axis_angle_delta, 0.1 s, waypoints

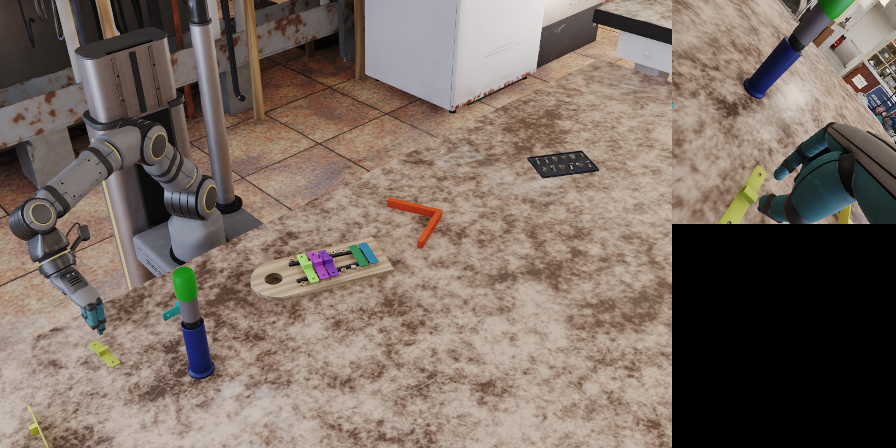R 375 -384 66, 0 0 -100, 100 7 0, 9, tips 12 24 105, 13 55 106, 5 37 62. Base. Camera 1416 -669 967, -63 52 -58, 65 76 -3

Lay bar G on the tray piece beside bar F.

position: 0.1 0.0 -0.2; gripper: 0.8; thumb: 0.0 0.0 0.0; index: -0.1 0.0 0.0; middle: 0.0 0.0 0.0
base: 0.0 -0.1 0.0
